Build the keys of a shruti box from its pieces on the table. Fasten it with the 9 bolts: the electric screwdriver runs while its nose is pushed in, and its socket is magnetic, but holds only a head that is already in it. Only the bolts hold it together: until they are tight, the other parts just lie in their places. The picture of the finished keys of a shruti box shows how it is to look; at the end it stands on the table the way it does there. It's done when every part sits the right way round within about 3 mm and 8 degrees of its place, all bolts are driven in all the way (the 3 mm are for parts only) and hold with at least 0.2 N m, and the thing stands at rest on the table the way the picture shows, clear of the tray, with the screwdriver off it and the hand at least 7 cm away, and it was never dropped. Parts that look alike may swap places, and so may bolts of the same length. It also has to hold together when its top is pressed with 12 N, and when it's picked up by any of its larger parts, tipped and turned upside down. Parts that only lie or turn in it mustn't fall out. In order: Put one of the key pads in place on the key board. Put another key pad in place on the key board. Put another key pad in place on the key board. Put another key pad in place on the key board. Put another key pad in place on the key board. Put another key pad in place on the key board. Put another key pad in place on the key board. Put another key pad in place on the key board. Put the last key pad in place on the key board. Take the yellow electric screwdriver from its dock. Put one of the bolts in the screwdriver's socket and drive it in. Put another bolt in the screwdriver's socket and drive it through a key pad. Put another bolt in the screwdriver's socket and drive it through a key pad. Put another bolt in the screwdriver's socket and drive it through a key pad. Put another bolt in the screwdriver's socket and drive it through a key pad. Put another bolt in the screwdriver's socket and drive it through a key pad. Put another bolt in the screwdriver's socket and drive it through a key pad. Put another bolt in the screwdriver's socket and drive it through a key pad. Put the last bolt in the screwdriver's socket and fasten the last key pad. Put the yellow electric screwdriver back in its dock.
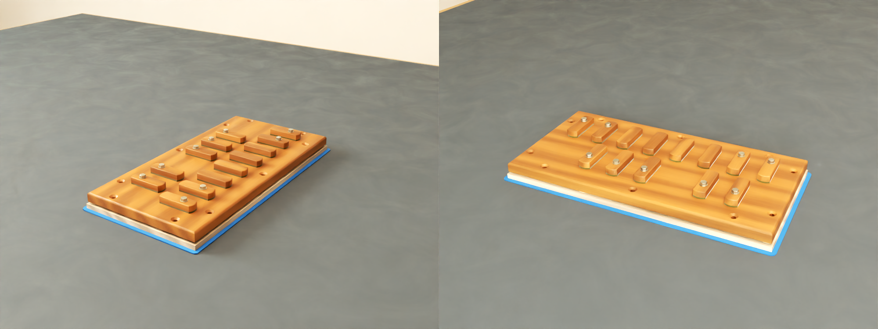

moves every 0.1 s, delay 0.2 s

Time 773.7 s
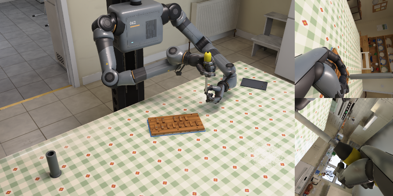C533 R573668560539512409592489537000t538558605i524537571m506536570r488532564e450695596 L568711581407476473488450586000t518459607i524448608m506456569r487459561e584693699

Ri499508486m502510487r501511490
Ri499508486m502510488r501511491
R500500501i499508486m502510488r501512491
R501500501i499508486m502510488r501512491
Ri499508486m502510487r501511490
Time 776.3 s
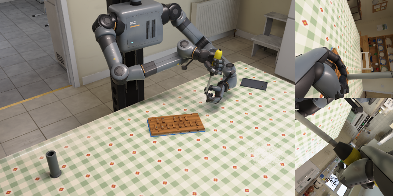C533 R583668566536508407591520537000t538558605i524537571m506536570r488532564e463684591 L568711581407476473488450586000t518460607i524448608m506456569r487459561e584693699

Ri499508486m502510487r501511490
R500498501i499508486m502510487r501511490
R500498501500500500500i499508486m502510487r501511491
R500497501i499508486m502510487r501511491
Ri499508486m502510488r501511491
Ri499508486m502510487r501511490
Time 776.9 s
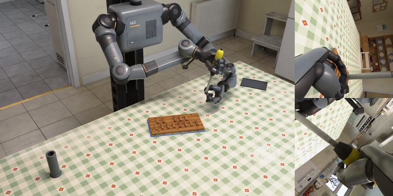C533 R584668567536507407591522536000t538558605i524536571m506536570r488532564e464684591 L568711581407476473488450586000t518460607i524448608m506456569r487459561e584693699

Ri499508486m502510487r501511490
Ri499508486m502510487r501511490
Ri499508486m502510487r501511490
Ri499508487m502510488r501511491
Ri499508487m502510488r501511491
Ri499508487m502510487r501511491
Ri499508486m502510487r501511490
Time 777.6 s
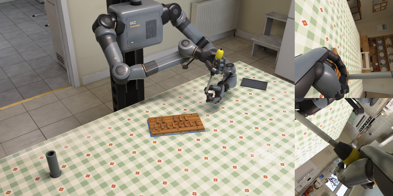C533 R584668567536507407591522536000t538558605i524537571m506536570r488532564e463684591 L568711581407476473488450586000t518460607i524448608m506456569r487459561e584693699

Ri499508486m502510487r501511490
Ri499508486m502510487r501511490
Ri499508486m502510487r501511490
Ri499508486m502510487r501511490 Lt500498500
Ri499508486m502510487r501511490
Ri499508486m502510487r501511490
Ri499508486m502510487r501511490
Ri499508486m502510487r501511490
Ri499508486m502510487r501511490 Lt500499500i500501499
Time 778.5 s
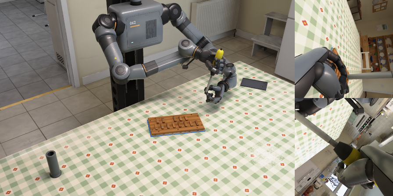C533 R584668567536507407591522536000t538558605i524537571m506536570r488532564e463684591 L568711581407476473488450586000t517460607i524448608m506456569r487459561e584693699

R500499500i499508486m502510487r501511490 Lt500501500i500499500
Ri499508486m502510487r501511490
Ri499508486m502510487r501511490 Lt500502500i500498500
Ri499508486m502510487r501511490 Lt500503500i500498500
Ri499508486m502510487r501511490 Lt500505500i500496500
Ri499508486m502510487r501511490 Li500495500m500500503r500501503
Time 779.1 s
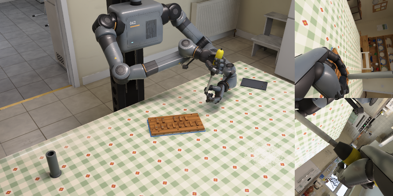C533 R584668567536507407591522536000t538558605i524537571m506536570r488532564e464684591 L568711582407476473488450586000t517462607i525446608m506456569r487459561e584693699

Ri499508486m502510487r501511491 Lm500500504r500501504
Ri499508486m502510487r501511491 Lt500502500m500500505r500501504
Ri499508486m502510487r501511491 Lr500500503
Ri499508486m502510487r501511490 Lm500500502
R500498501i499508486m502510487r501511490
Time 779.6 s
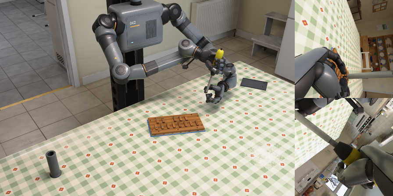C533 R584668567536507407591522536000t538558605i524537571m506536570r488532564e464684591 L568711582407476473488450586001t517466607i525441608m506456574r487460566e584693699

R500494501i499508486m502510487r501511490
R501490501i499508486m502510487r501511490
R499487499501501500500i499508486m502510487r501511490 L506500505
R494485496501502499500i499508486m502510487r501511491 L514500512
R482490490501506497500i499508486m502510487r501511491 L521498519
R468498484501509496500i499508486m502510487r501511491 L525496523
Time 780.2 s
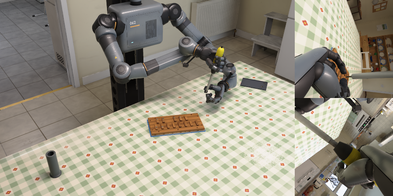C533 R584664567535507407591521536000t538558605i524537571m506536570r488532564e465682590 L570711583407476473488450586001t517466607i525441608m506456574r487459566e585693700

R460504480502511495500i499508486m502510487r501511490e473513499 L527494521501503495500e512487508
R458504478501512494500i499508486m502510487r501511490 L528493516503507489500
R459505478500512494500i499508486m502510487r501511490 L521495504503511482500
R459505478500512494500i499508486m502510487r501511490 L510499491503514477500
R459505478500513494500i499508486m502510487r501511491 L502501483503515475500
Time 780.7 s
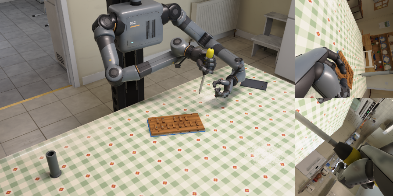C533 R566664557519506402597512520000t538558605i524537571m506536570r488532564e451689590 L584709593403487478488449585001t517466607i525441608m506456574r487459566e591685702

R459508478499513494500i499508486m502510487r501511491 L498502480502515474500
R466515482499510495500i499508486m502510487r501511491 L497503480500514473500
R475523488499507497500i499508486m502510487r501511490 L497503480499514473500
R486526494499504498500i499508486m502510487r501511490 L497503480497515473500
R495526498i499508486m502510487r501511490e491505506 L496503481496515474500
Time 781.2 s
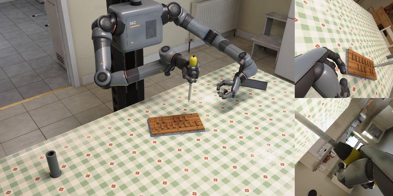C533 R545670546500504400600502500000t538558605i524537571m506536570r488532564e438695595 L586712585406534505487452587001t517466607i525441608m506456574r487459566e595675684

R499524500500501500500i499508486m502510487r501511491 L496503481494514474500
R500523500i499508486m502510487r501511491 L495503481493515474500
R500516500i499508486m502510487r501511491 L495504482491515475500
Ri499508486m502510487r501511490 L495504483490514476500e500492490
R500500501501500500500i499507486m502510487r501511490 L495504484488514476500
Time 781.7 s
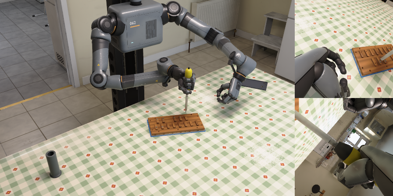C533 R542683545497502400600501497000t538558605i524537571m506536570r488532564e434697598 L586715574437574522493466594001t517466607i525441608m506456574r487459566e594670672

Ri499507486m502510487r501511490 L497504485487515477500
Ri499508486m502510487r501511490 L496505485486515478500
Ri499508486m502510487r501511491 L495505484485514479500
Ri499508486m502510487r501511491 L495505486486513481500
Ri499507486m502510487r501511491 L497505490487511485500
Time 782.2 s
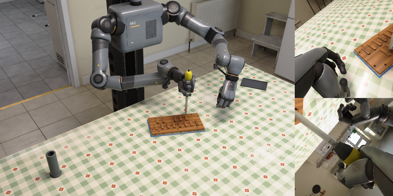C533 R542684545497502400600501497000t538558605i524537571m506536570r488532564e434698598 L586719565480597513510489599001t517466607i525441608m506456574r487459566e594669671

Ri499507486m502510487r501511490 L498504494491507491500
Ri499507486m502510487r501511490
Ri499508486m502510487r501511490
R499499500i499508486m502510487r501511491
Ri499507486m502510487r501511491
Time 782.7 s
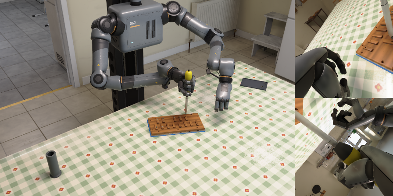C533 R542684545497502400600501497000t538558605i524537571m506536570r488532564e434698598 L586720560499600499523501597001t517466607i525441608m506456574r487459566e594671672

Ri499507486m502510487r501511491
Ri499507486m502510487r501511490
Ri499507486m502510487r501511490
Ri499507486m502510487r501511490
Ri499507486m502510487r501511491
Ri499508486m502510487r501511491
Ri499507486m502510487r501511491
Ri499507486m502510487r501511490
Ri499507486m502510487r501511490
Ri499507486m502510487r501511490
Ri499507486m502510487r501511491
Ri499507486m502510487r501511491
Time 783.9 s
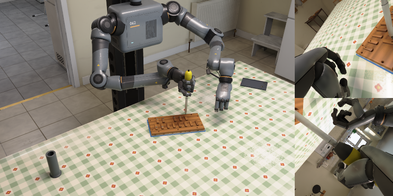C533 R542684545497502400600501497000t538558605i524537571m506536570r488532564e434698598 L586720560499600499523501597001t517466607i525441608m506456574r487459566e594671672

Ri499507486m502510487r501511491
Ri499507486m502510487r501511490
Ri499507486m502510487r501511490
Ri499507486m502510487r501511490
Ri499507486m502510487r501511491
Ri499507486m502510487r501511491
Ri499507486m502510487r501511491
R500500500i499507486m502510487r501511490
R501502500i499507486m502510487r501511490
R502504500i499507486m502510487r501511490
R501505500i499507486m502510488r501511491
R500505500i499507486m502510488r501511491
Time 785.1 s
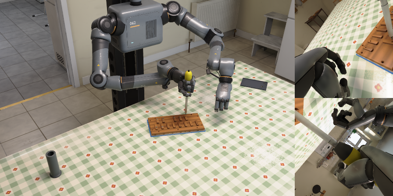C533 R543685545497502400600501497000t538558605i524537571m506536570r488532564e435698598 L586720560499600499523501597001t517466607i525441608m506456574r487459566e594671672

R500504500i499507486m502510487r501511491
R500502501i499507486m502510487r501511490
R500501501i499507486m502510487r501511490
Ri499507486m502510487r501511490
R499500500i499507486m502510487r501511490
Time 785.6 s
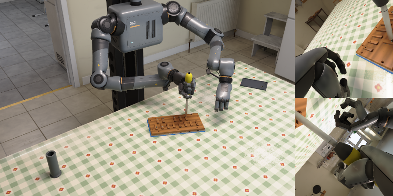C533 R543687545497502400600501497000t538558605i524537571m506536570r488532564e434698599 L586720560499600499523501597001t517466607i525441608m506456574r487459566e594671672

Ri499507486m502510487r501511491
R499500499i499507486m502510487r501511491 L500500500
Ri499507486m502510487r501512491
R499501500i499507486m502510487r501511490
R500501501i499507486m502510487r501511490
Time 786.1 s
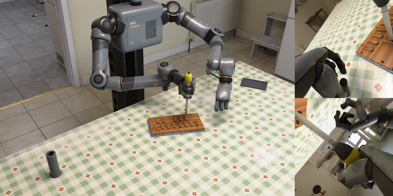C533 R543687545497503400600501497000t538558605i524537571m506536570r488532564e434698599 L586720560499600499522501597001t517466607i525441608m506456574r487459566e594671672

R500499500i499507486m502510487r501511490
Ri499507486m502510487r501511491
Ri499507486m502510487r501512491
Ri499507486m502510487r501511491
Ri499507486m502510487r501511490
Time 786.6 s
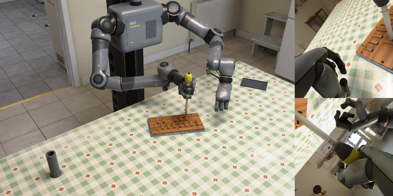C533 R543687545497503400600501497000t538558605i524537571m506536570r488532564e434698599 L586721560499600499523501597001t517466607i525441608m506456574r487459566e594671672

Ri499507486m502510487r501511490
Ri499507486m502510487r501511490
Ri499507486m502510487r501511490
Ri499507486m502510487r501511490
Ri499507486m502510487r501511490
Ri499507486m502510488r501511491
Ri499507486m502510488r501511491
Ri499507486m502510488r501511491
Ri499507486m502510487r501511490
Ri499507486m502510487r501511490
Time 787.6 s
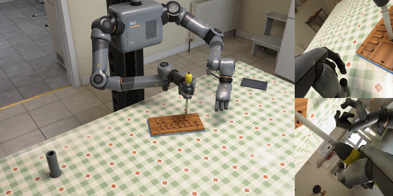C533 R543687545497502400600501497000t538558605i524537571m506536570r488532564e434698599 L586720560499600499523501597001t517466607i525441608m506456574r487459566e594671672

Ri499507486m502510487r501511490
Ri499507486m502510487r501511490
Ri499507486m502510487r501511491
Ri499507486m502510487r501511491
Ri499507486m502510487r501511491
Ri499507486m502510487r501511490
Ri499507486m502510487r501511490
R499500501i499507486m502510487r501511490
Ri499507486m502510487r501511491
Ri499507486m502510487r501511491
R500500501i499507486m502510487r501511491
Ri499507486m502510487r501511490
Ri499507486m502510487r501511490
Ri499507486m502510487r501511490
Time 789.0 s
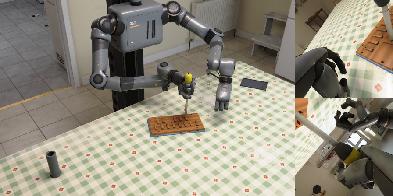C533 R543688545497502400600501497000t538558605i524537571m506536570r488532564e434698599 L586720560499600499523501597001t517466607i525441608m506456574r487459566e594671672

R500500500i499507486m502510487r501511491
Ri499507486m502510487r501511491
R500500500i499507486m502510487r501511491
R500501500i499507486m502510487r501511490
R500502500i499507486m502510487r501511490
R500502500i499507486m502510487r501511490
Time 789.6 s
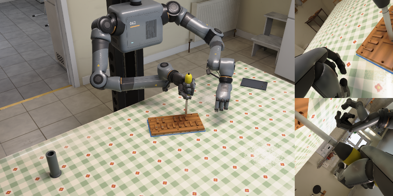C533 R543688545497502400600501497000t538558605i524537571m506536570r488532564e434698599 L586720560499600499523501597001t517466607i525441608m506456574r487460566e594671672

R500502501i499507486m502510487r501511490
Ri499507486m502510488r501511490
R499501500i499507486m502510488r501511491
Ri499507486m502510487r501511491
Ri499507486m502510487r501511491
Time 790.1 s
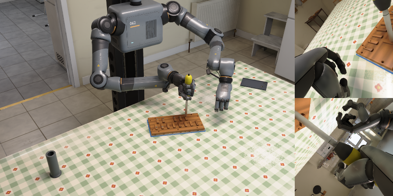C533 R543689545497502400600501497000t538558605i524537571m506536570r488532564e434699599 L586720560499600499523501597001t517466607i525441608m506456574r487459566e594671672

R500500500i499507486m502510487r501511490
Ri499507486m502510487r501511490
Ri499507486m502510487r501511490
Ri499507486m502510487r501511491
Ri499507486m502510488r501511491
Ri499507486m502510488r501511491
Ri499507486m502510487r501511490
Ri499507486m502510487r501511490
Ri499507486m502510487r501511490
Ri499507486m502510487r501511491
Ri499507486m502510487r501511491
Ri499507486m502510487r501511491
Ri499507486m502510487r501511490
Ri499507486m502510487r501511490
R500502500i499507486m502510487r501511490
R500503500i499507486m502510487r501511491
R500504500i499507486m502510487r501511491
R500504500i499507486m502510487r501511491
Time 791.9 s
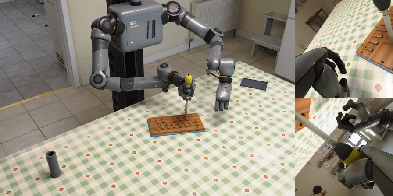C533 R543689545497503400600501497000t538558605i524537571m506536570r488532564e434699599 L586720560499600499523502597001t517466607i525441608m506456574r487459566e594671672

Ri499507486m502510487r501511491
R500504500i499507486m502510487r501511490
Ri499507486m502510487r501511490
Ri499507486m502510487r501511490
R500504500i499507486m502510488r501511491
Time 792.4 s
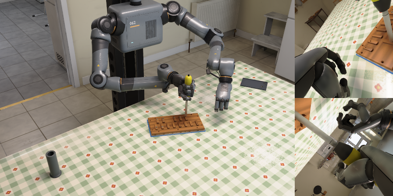C533 R543690545497503400600501497000t538558605i524537571m506536570r488532564e434699600 L586720560499600499523502597001t517466607i525441608m506456574r487459566e594671672

Ri499507486m502510488r501512491
R500504501i499507486m502510488r501512491
R500504501i499507485m502510487r501511491
Ri499507485m502510487r501511490
R500504500i499507485m502510487r501511490
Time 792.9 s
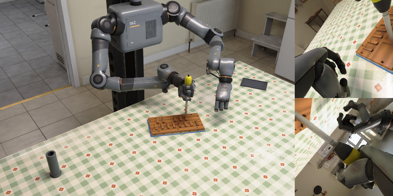C533 R542690545497503400600501497000t538558605i524537571m506536570r488533564e434699600 L586720560499600499523502597001t517466607i525441608m506456574r487459566e594671672

Ri499507486m502510487r501511490
R500505500i499507486m502510487r501511491
Ri499508486m502510487r501512491
Ri499507486m502510487r501512491
Ri499507486m502510487r501511491
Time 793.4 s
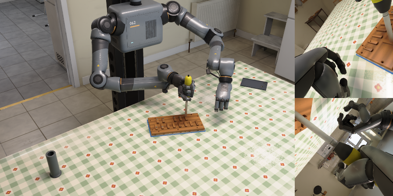C533 R542691545497503400600501497000t538558605i524536571m506536570r488532564e434699600 L586720560499600499523502597001t517466607i525441608m506456574r487459566e594671672

Ri499507486m502510487r501511490
Ri499507486m502510487r501511490
Ri499507486m502510487r501511490
R500504501i499508486m502510487r501511491
Ri499508486m502510488r501512491
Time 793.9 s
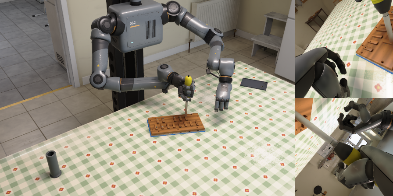C533 R542691545497503400600501497000t538558605i524536571m506536570r488532563e434699600 L586720560499600499523502597001t517466607i525441608m506456574r487459566e594671672

R501505500i499508486m502510488r501512491
R501504500i499507486m502510487r501511491
Ri499507486m502510487r501511490
R500504501i499507486m502510487r501511490
Ri499508486m502510487r501511490
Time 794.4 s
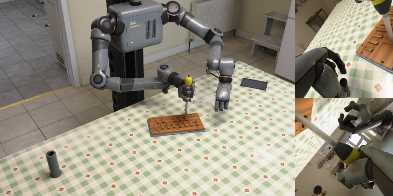C533 R543691545497503400600501497000t538558605i524536571m506536570r488532564e434699600 L586720560499600499523502597001t517466607i525441608m506456574r487460566e594671672

Ri499508486m502510487r501511491
R500504500i499508486m502510487r501512491
Ri499508486m502510487r501512491
Ri499508486m502510487r501511491
Ri499508486m502510487r501511490
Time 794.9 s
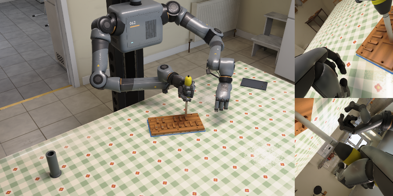C533 R543691545497503400600501497000t538558605i524537571m506536570r488532564e434699600 L586720560499600499523502597001t517466607i525441608m506456574r487459566e594671672

Ri499508486m502510487r501511490
R500504501i499508486m502510487r501511490
Ri499508486m502510488r501511491
Ri499508486m502510488r501512491
R501505500i499508486m502510488r501512491
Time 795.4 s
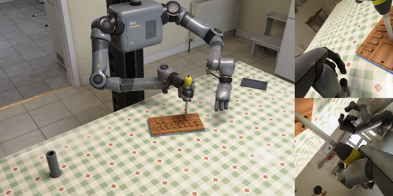C533 R542691545497503400600501497000t538558605i524537571m506536570r488532563e434699600 L586720560499600499523502597001t517466607i525441608m506456574r487459566e594671672

Ri499508486m502510487r501511491
Ri499508486m502510487r501511490
Ri499508486m502510487r501511490
Ri499507485m502510487r501511490
Ri499507486m502510487r501511490
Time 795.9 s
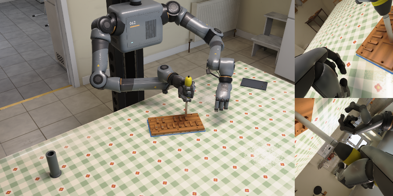C533 R543692545498503400600501498000t538558605i524537571m506536570r488533564e433699600 L586720560499600499523502597001t517466607i525441608m506456574r487459566e594671672

Ri499507486m502510487r501511490
Ri499507486m502510487r501511490
Ri499507486m502510487r501511490
Ri499507486m502510487r501511490
Ri499507486m502510487r501511490e518539566
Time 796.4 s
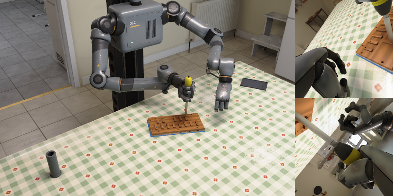C533 R543692545497503400600501497000t538558605i524537571m506536570r488532564e434699600 L586720560499600499523502597001t517466607i525441608m506456574r487459566e594671672

Ri499507486m502510487r501511491
Ri499508486m502510487r501511491
Ri499507486m502510487r501511491
Ri499507486m502510487r501511491
Ri499507486m502510487r501511491
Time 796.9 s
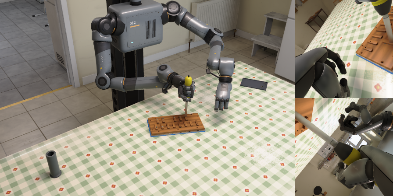C533 R543692545497503400600502497000t538558605i524537571m506536570r488532563e439709616 L586720560499600498522502597001t517466607i525441608m506456574r487460566e594671672

Ri499507486m502510487r501511491
Ri499507486m502510487r501511491
R500504500i499507486m502510487r501511491
Ri499507486m502510487r501511491
Ri499507486m502510487r501511491
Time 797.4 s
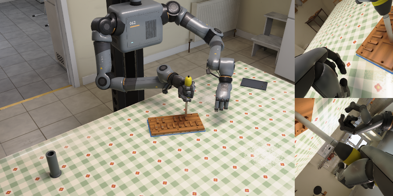C533 R543692545497503400600501497000t538558605i524537571m506536570r488533564e439709616 L586720560499600499523502597001t517466607i525441608m506456574r487459566e594671672

Ri499507486m502510488r501511491
Ri499507486m502510488r501511491
Ri499507486m502510488r501511491
Ri499507486m502510487r501511491
Ri499507486m502510487r501511491
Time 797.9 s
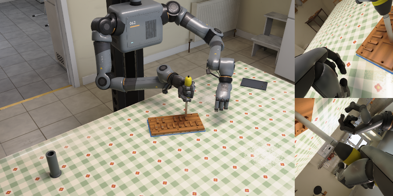C533 R543692545497503400600501497000t538558605i524537571m506536570r488533564e439709616 L586720560499600499523502597001t517466607i525441608m506456574r487460566e594671672

Ri499507486m502510487r501511491
Ri499507486m502510488r501511491
Ri499507486m502510488r501511491
Ri499507486m502510488r501511491
Ri499507486m502510487r501511491
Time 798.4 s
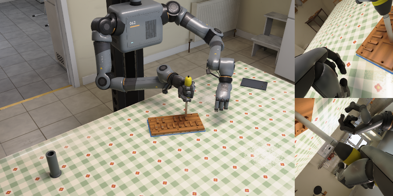C533 R543692545497503400600501497000t538558605i524537571m506536570r488533564e439709616 L586720560499600499523502597001t517466607i525441608m506456574r487459566e594671672

Ri499507486m502510487r501511491
Ri499507486m502510487r501511491
Ri499507486m502510488r501511491
Ri499507486m502510488r501511490
Ri499507486m502510488r501511490
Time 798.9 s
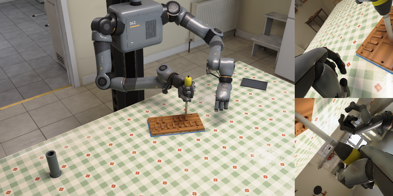C533 R542692545497503400600501497000t538558605i524537571m506536570r488533564e439709616 L586720560499600499523502597001t517466607i525441608m506456574r487460566e594671672

Ri499507486m502510487r501511491
Ri499507486m502510487r501511491
Ri499507486m502510488r501511491
Ri499507485m502510488r501511491
Ri499507485m502510488r501511491
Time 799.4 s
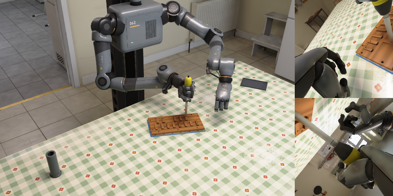C533 R543692545497503400600501497000t538558605i524537571m506536570r488532563e439709616 L586720560499600499523502597001t517466607i525441608m506456574r487459566e594671672

Ri499507486m502510487r501511491
R500502500i499507486m502510488r501511491 L504495503500499500500
R500498500i499507486m502510488r501511491 L509484510500497500500
R500491500i499507486m502510488r501511491 L519479520500490500500
R499484501i499507486m502510487r501511491 L529482530500481500500
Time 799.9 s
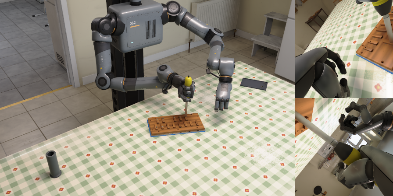C533 R542691545497503400600501497000t538558605i524537571m506536570r488532564e439709616 L586718561499600498521502598001t517466607i525441608m506456574r487459566e595670674

R499473502i499507486m502510487r501511491 L535490537500474500500i500499501
R499467503i499507486m502510488r501511490 L536496539500470500500
R500465502i499507486m502510488r501511490 L536500539500469500500i500499500
R501466500i499507486m502510488r501511490 L536502539501469500500
R502467500i499507486m502510488r501511491 L536503539501469500500
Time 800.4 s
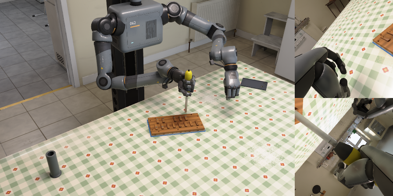C533 R542680545497502400600501497000t538558605i524536571m506536570r488532564e442707613 L603712579500600498479502598002t517467607i525441609m506456574r487459566e600669694

R503467501i499508486m502510488r501511491 L536502539500469500500
R505468504501499500500i499508486m502510488r501511491 L536500539500469500500e501495524
R509469506501498500500i499507486m502510488r501511491 L537499539501469500500
R512471507500498499500i499507486m502510487r501511491 L537500539501469500500t500501500
R515474509500498499500i499507486m502510487r501511490e516488488 L537502539501468500500
